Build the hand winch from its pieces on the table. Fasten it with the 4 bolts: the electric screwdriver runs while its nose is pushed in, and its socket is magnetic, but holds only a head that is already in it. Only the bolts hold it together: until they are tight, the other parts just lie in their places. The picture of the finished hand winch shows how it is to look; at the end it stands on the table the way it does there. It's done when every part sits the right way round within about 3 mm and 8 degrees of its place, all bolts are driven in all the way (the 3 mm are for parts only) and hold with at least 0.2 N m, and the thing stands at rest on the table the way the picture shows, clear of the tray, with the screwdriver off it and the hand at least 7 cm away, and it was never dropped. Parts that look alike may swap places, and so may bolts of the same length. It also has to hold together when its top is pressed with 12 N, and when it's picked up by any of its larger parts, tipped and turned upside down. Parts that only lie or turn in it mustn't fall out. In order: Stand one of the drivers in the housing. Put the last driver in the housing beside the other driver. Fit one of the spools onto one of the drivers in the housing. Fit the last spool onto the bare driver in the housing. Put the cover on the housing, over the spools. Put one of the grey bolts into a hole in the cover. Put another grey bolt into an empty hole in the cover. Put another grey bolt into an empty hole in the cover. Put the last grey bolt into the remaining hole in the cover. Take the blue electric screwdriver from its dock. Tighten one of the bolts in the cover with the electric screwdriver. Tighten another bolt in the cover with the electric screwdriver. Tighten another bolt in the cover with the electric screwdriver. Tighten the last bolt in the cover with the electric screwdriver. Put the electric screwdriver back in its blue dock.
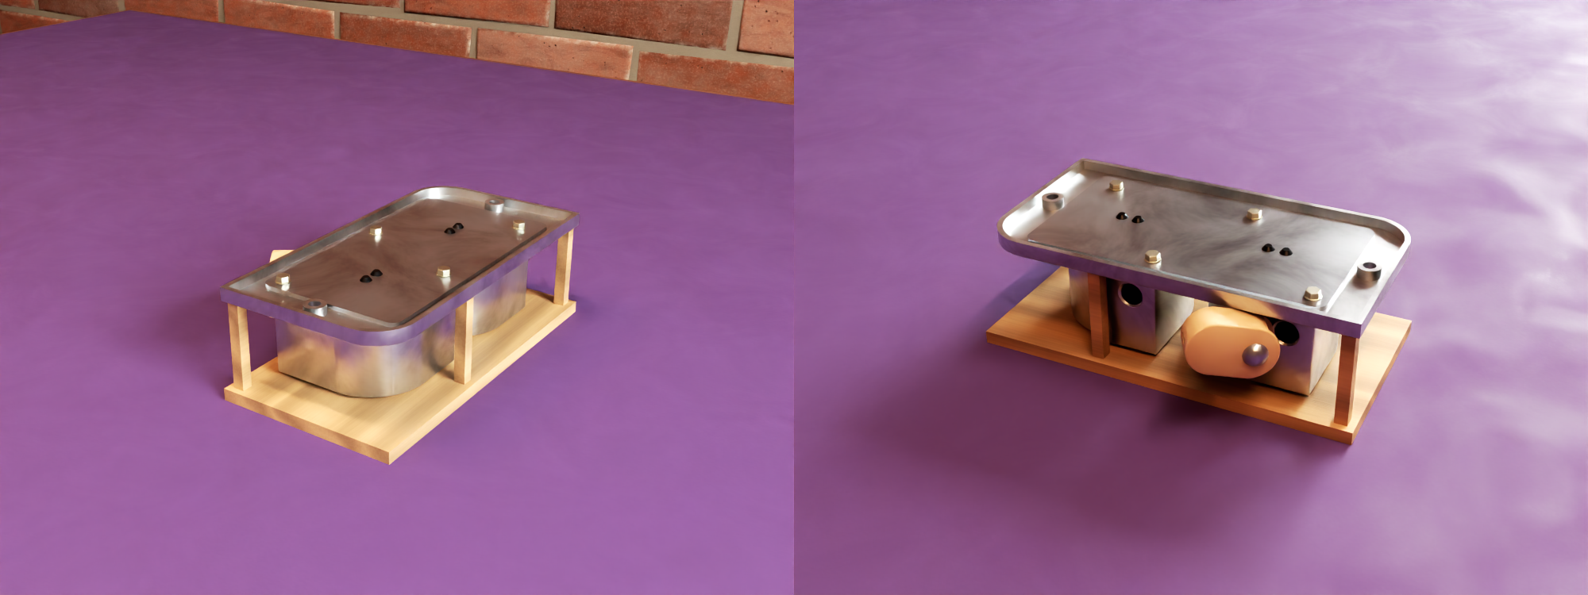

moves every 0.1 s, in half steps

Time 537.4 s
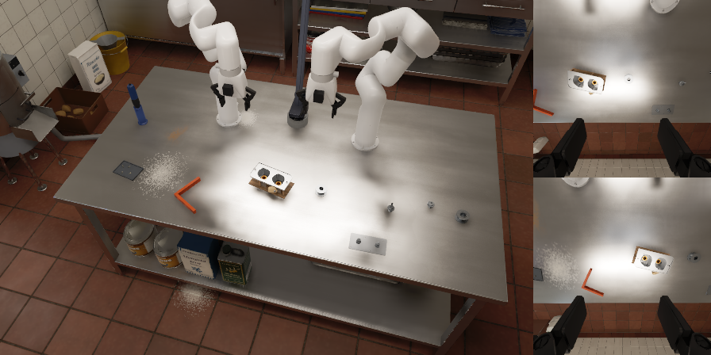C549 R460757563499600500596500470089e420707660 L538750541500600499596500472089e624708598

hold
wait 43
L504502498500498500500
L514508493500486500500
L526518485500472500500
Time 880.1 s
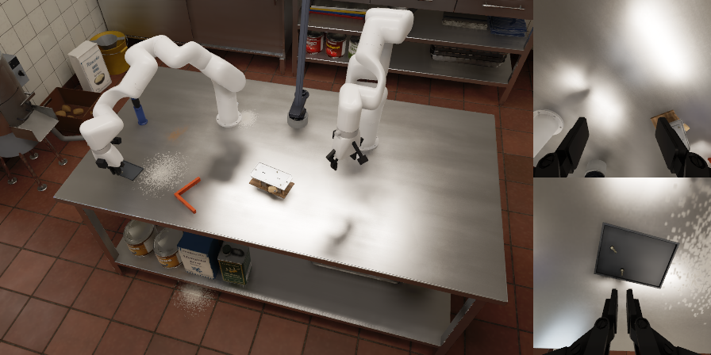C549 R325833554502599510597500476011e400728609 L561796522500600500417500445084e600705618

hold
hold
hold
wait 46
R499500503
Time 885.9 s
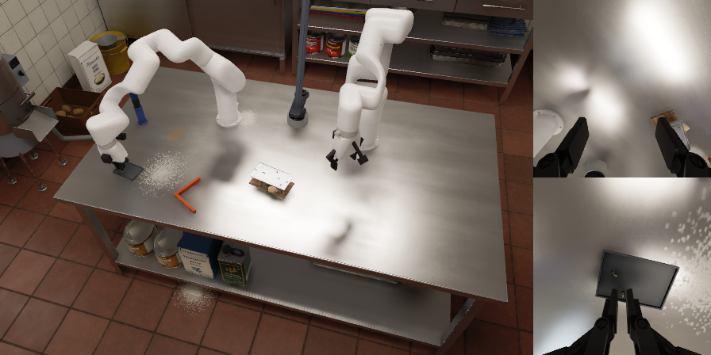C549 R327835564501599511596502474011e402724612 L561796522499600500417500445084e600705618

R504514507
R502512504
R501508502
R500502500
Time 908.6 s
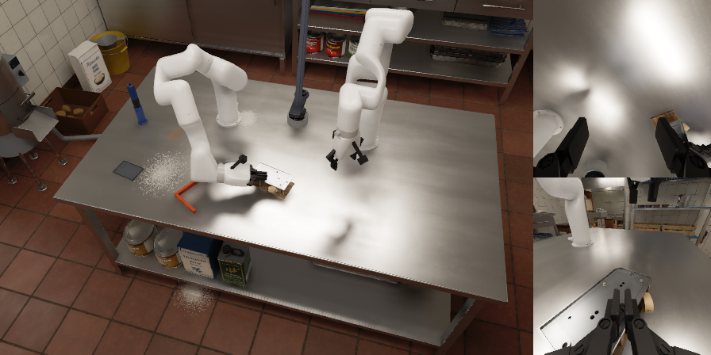C549 R484826536598517505505501400006e411731597 L561796522500600500417500445084e600705618

hold
hold
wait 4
R499500498
R499502498
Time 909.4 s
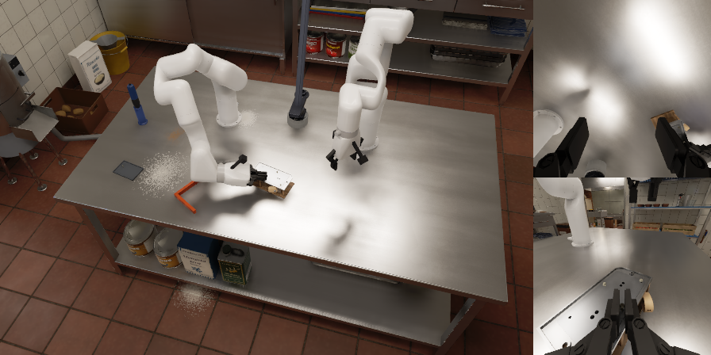C549 R484826536598517505505501400006e412730597 L561796522500600500417500445084e600705618

hold
R502502499
R500502500
hold
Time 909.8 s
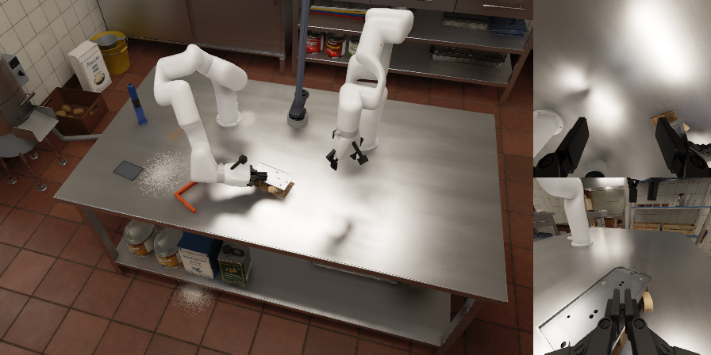C549 R484826535598517505505501400006e411731596 L561796522500600500417500445084e600705618

R498502501
hold
hold
R498502501
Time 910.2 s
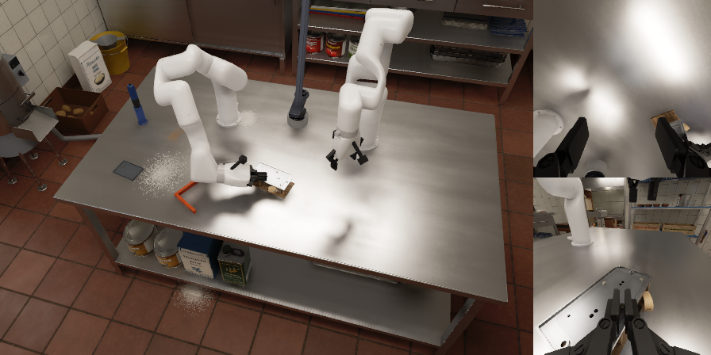C549 R484826536598517505505501400006e411731596 L561796522500600500417500445084e600705618

R499504498
hold
hold
R502502499
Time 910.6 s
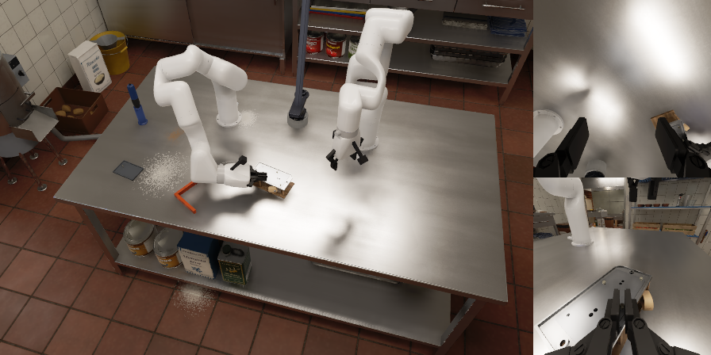C549 R484827535598517505505501400006e411731596 L561796522500600500417500445084e600705618

hold
hold
R500500500
hold
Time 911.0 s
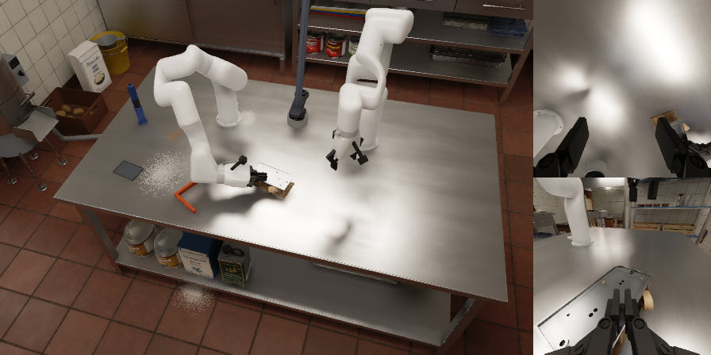C549 R484827535598517505505501400006e411731596 L561796522500600500417500445084e600705618

hold
hold
hold
hold
Re480508506
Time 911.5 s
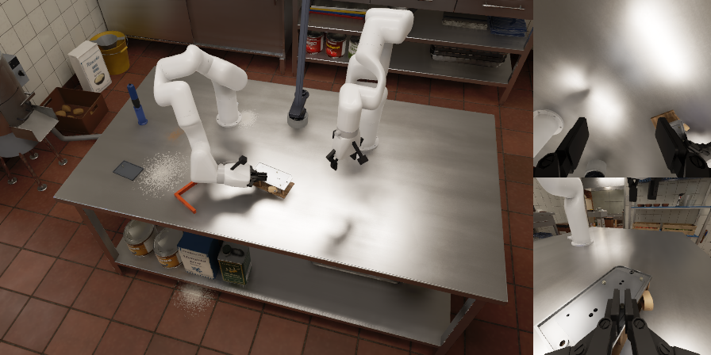C549 R484827535598517505505501400006e411731596 L561796522500600500417500445084e600705618

hold
hold
hold
hold
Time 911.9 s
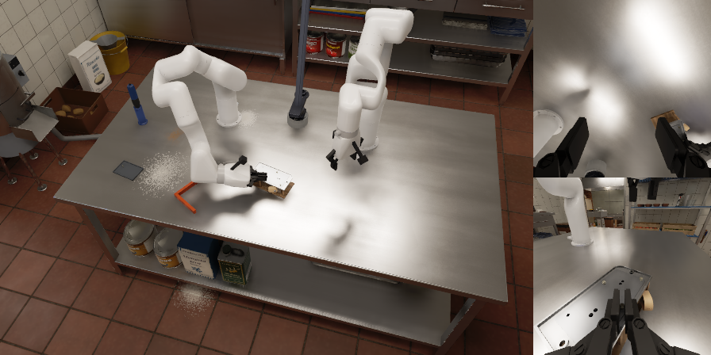C549 R484827535598517505505501400006e409732597 L561796522500600500417500445084e600705618

hold
hold
hold
R500500500500500500514
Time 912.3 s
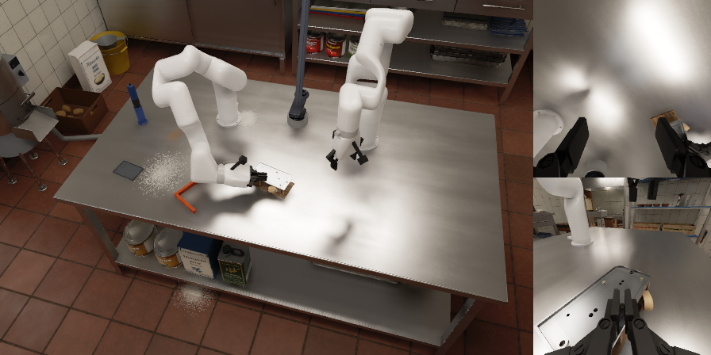C549 R484827535598517505505501400006e409732597 L561796522500600500417500445084e600705618

R500500500500500500505
hold
hold
hold
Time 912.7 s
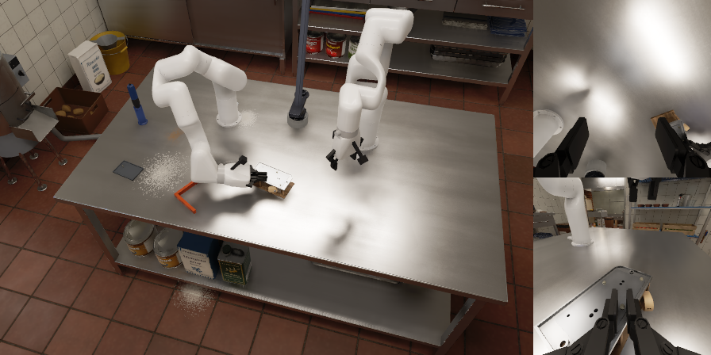C549 R484827536598517505505501400011e409732597 L561796522500600500417500445084e600705618

hold
hold
hold
hold
R500498500
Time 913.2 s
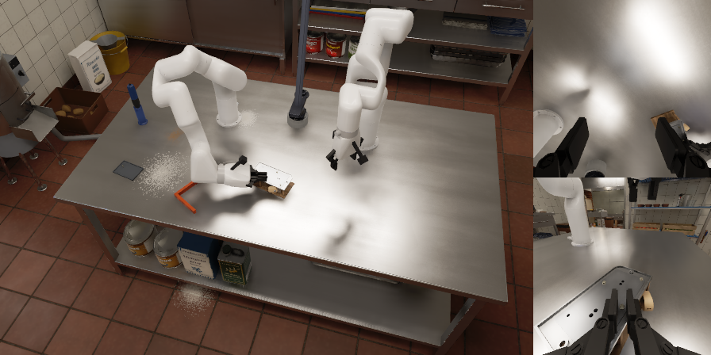C549 R484827535598517505505501400011e409732597 L561796522500600500417500445084e600705618

R497494499
R497486499503500501500
R494480496508502503500
R484476490516502505500
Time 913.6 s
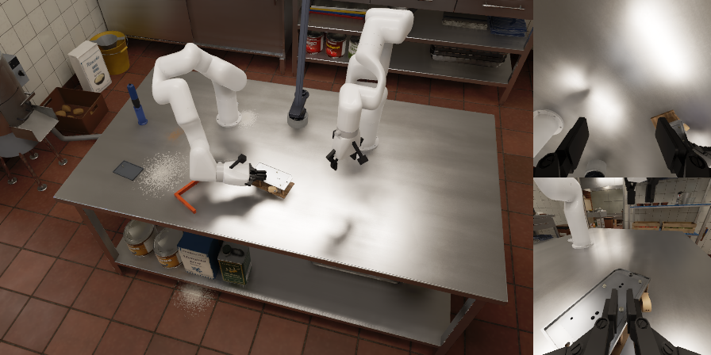C549 R483823535598518505504506400011e409730598 L561796522500600500417500445084e600705618

R469476487525504510500
R455474483534506514500
R447478484545508517500
R435482482556512521500
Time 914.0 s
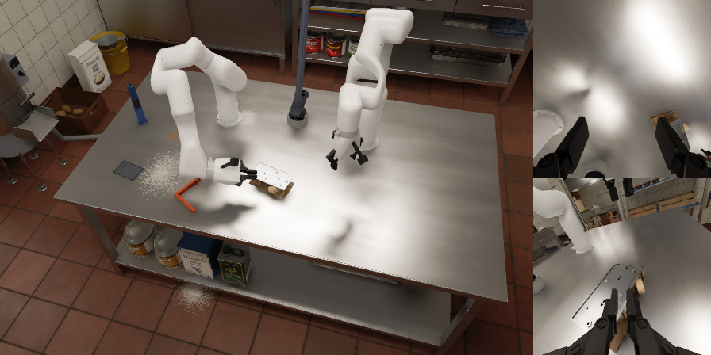C549 R473818531596528506496534406011e412725602 L561796522500600500417500445084e600705618

R431484484559514524500
R426486486560518525500
R423486490558520526500
R424492496557522524500
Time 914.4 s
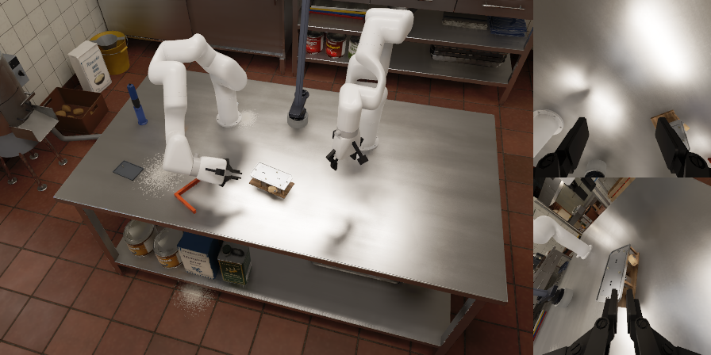C549 R457815529590542508475568431011e414722605 L561796522500600500417500445084e600705618

R419492496557524524500
R419496499556526525500
R420496501554528526500
R420496501555530528500
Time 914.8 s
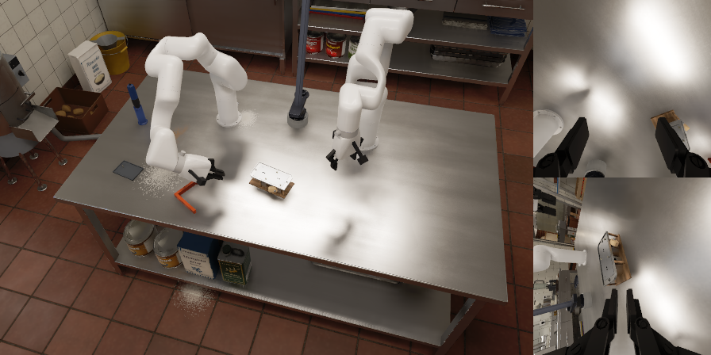C549 R439814529583555510450581471011e415720606 L561796522500600500417500445084e600705618

R416498503553532529500
R420500505550532528500
R416502507549536529500
R417502509548538527500
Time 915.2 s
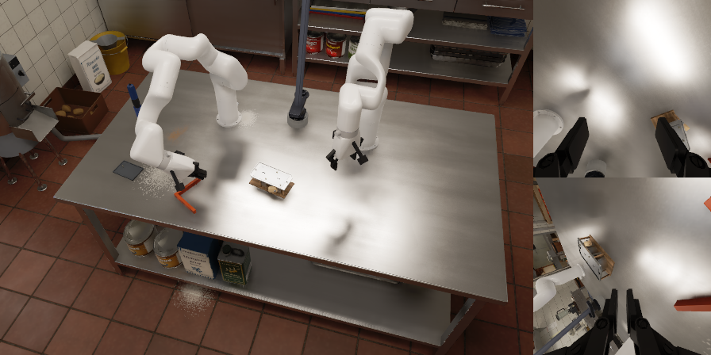C549 R421814530573567513432571516011e415720606 L561796522500600500417500445084e600705618

R420500510544540529500
R419504512544542529500
R423504512542542530500
R420504514541544531500
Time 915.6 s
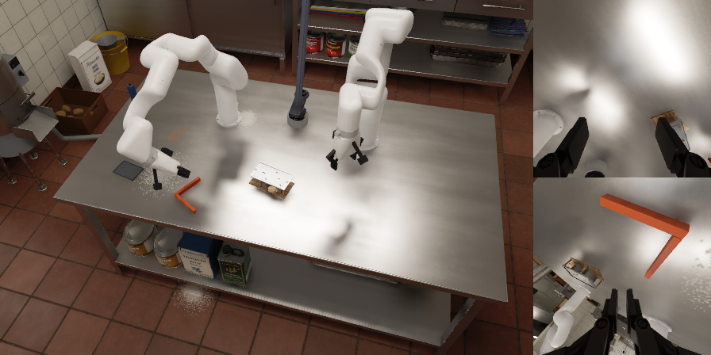C549 R404815532562577514431544558011e415721606 L561796522500600500417500445084e600705618

R422504515538546530500
R421504516536548531500
R423506517533548530500
R422504520530548532500
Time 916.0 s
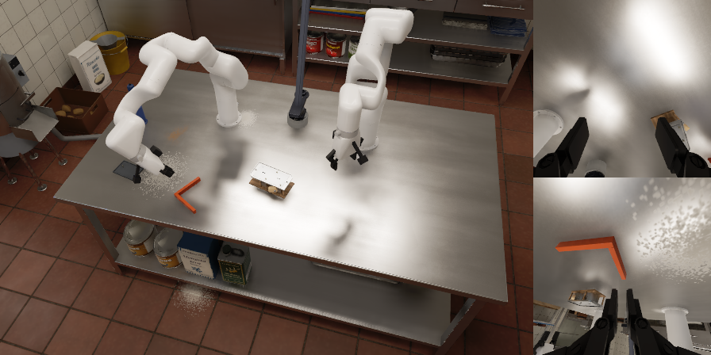C549 R387816536549586516452511587011e415721605 L561796522500600500417500445084e600705618

R419506521528550533500
R422506520527552531500
R422506522525554532500
R422508524521554532500
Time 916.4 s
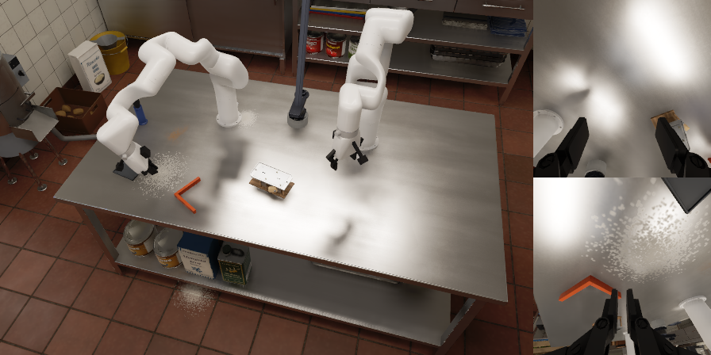C549 R369817541534593517491486599011e415722604 L561796522500600500417500445084e600705618

R422508524519554533500
R422512529518556531500
R429512528514554531500
R423514530513558534500
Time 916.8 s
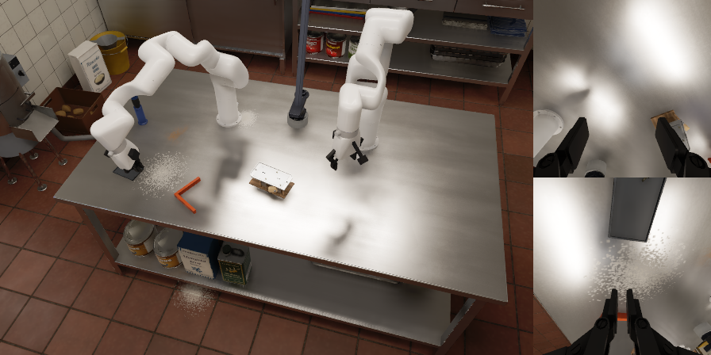C549 R353820547519597517536477591011e415722603 L561796522500600500417500445084e600705618

R425516534510558533500
R432518537508558534500
R435518540506556533500
R443522543502554530500
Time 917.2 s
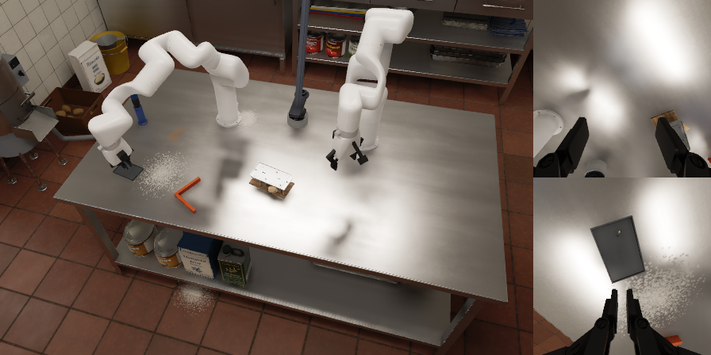C549 R338823555503598518575486565011e416723602 L561796522500600500417500445084e600705618

R449526544501550529500
R460526536501540524500
R473528525500530518500
R480528522500522513500
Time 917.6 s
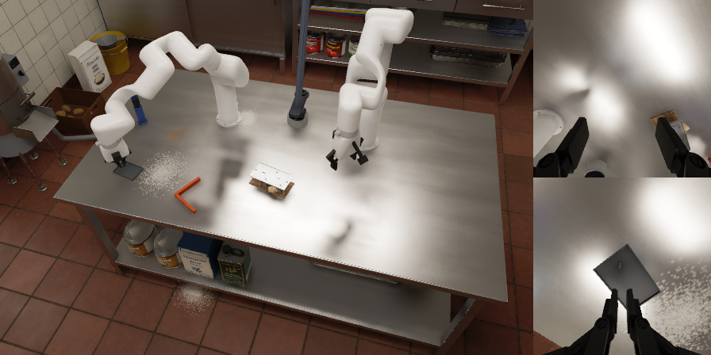C549 R329829562493598519591499541011e417724601 L561796522500600500417500445084e600705618

R487520514499512507500
R497510504499504503500
hold
hold
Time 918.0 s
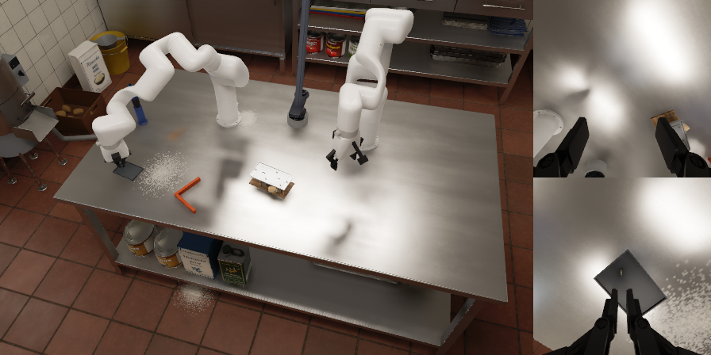C549 R328831564492598519593501537011e417725600 L561796522500600500417500445084e600705618

hold
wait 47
R496504506
R492508520499502503500
R487514531
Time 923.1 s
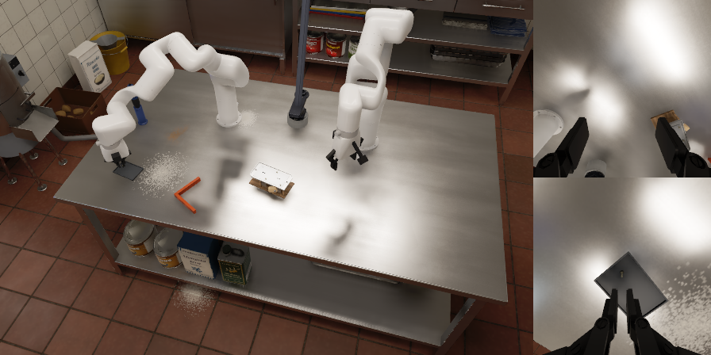C549 R328832566491598519593501537011e417725600 L561796522500600500417500445084e600705618

R487514531497502504500
R488516529
R490518528499502503500
R491518522499502503500
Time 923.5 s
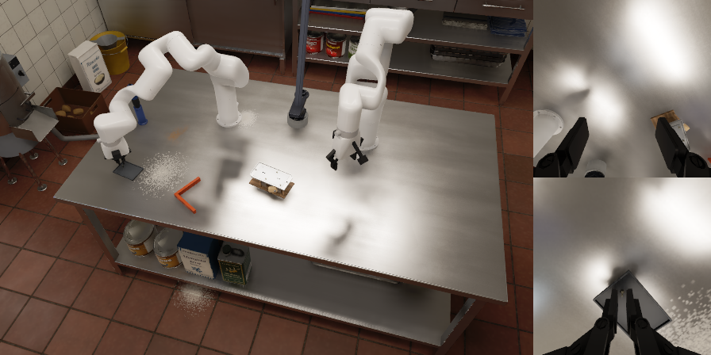C549 R325835572489598518593504536011e415724601 L561796522499600500417500445084e600705618

R496516513
R498512505
hold
hold
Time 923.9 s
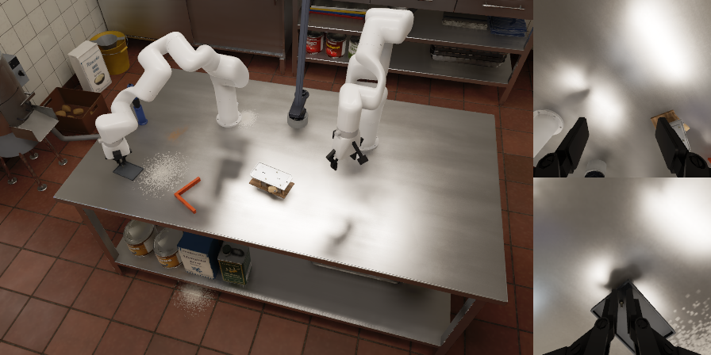C549 R324838574489598517593504535011e415725601 L561796522500600500417500445084e600705618

hold
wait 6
R500502500
hold
R500506500
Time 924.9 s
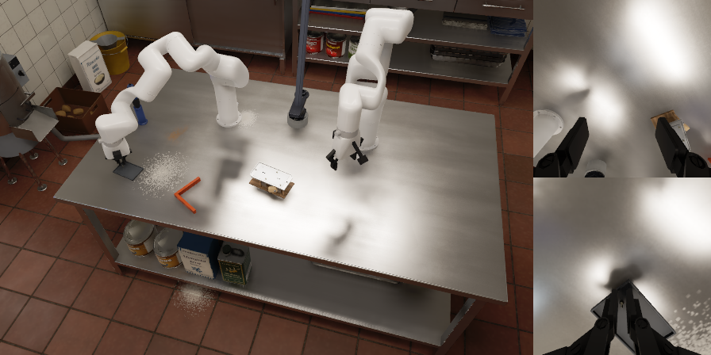C549 R324838574489598517593504535011e415725600 L561796522500600500417500445084e600705618

R499506498
R500508500
R498506501
R499508503
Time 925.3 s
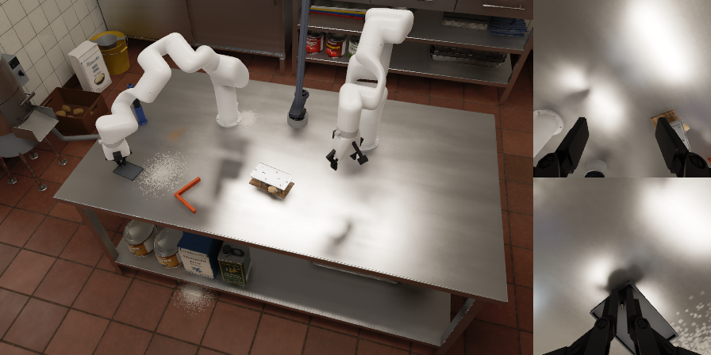C549 R324839574489598517593505535011e414726600 L561796522500600500417500445084e600705618

R500508500
R501506497
R500500500
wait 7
R502502499
hold
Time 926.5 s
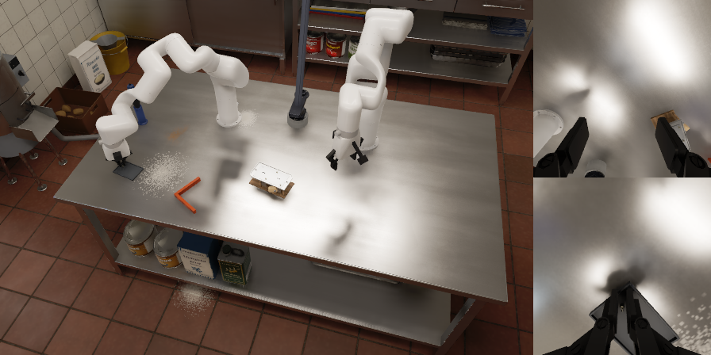C549 R324840574489598517593505535011e414726600 L561796522500600500417500445084e600705618

hold
R500502500500500500489
hold
R500502500
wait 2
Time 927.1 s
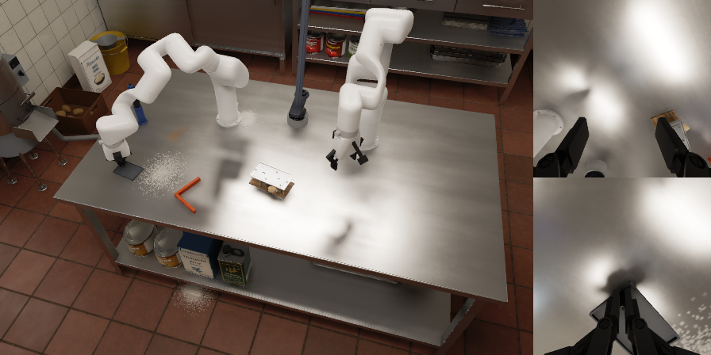C549 R324840574488598517593505535007e414726600 L561796522500600500417500445084e600705618

hold
hold
hold
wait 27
R501494502
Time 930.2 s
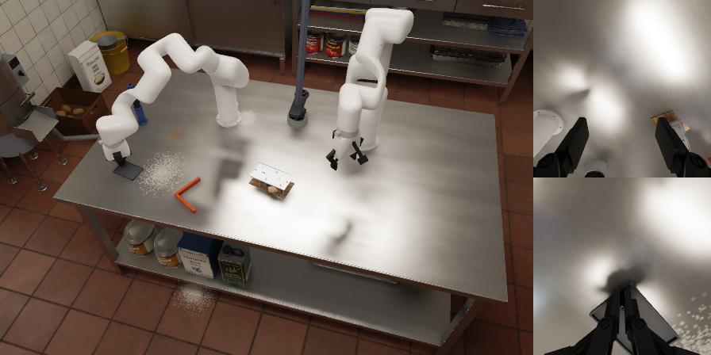C549 R324840574489598517593505535006e414726600 L561796522500600500417500445084e600705618

R503484501502498499500
R505472493503492496500
R511464486503484492500
R519458479504474487500
